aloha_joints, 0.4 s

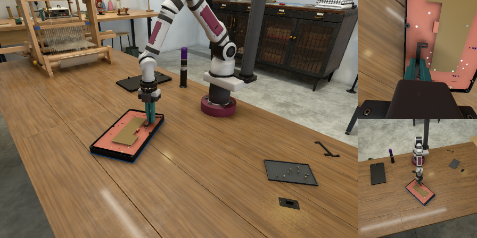R joints 12 35 117 -8 32 -51, 348 -72 42, 0 0 -100, 51 -86 0, 7. Camera 803 615 538, -57 -64 -52, -75 66 1
[0.204, 0.615, 2.037, -0.147, 0.566, -0.885, 0.09]

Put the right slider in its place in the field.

[0.203, 0.621, 2.033, -0.147, 0.563, -0.892, 0.00]
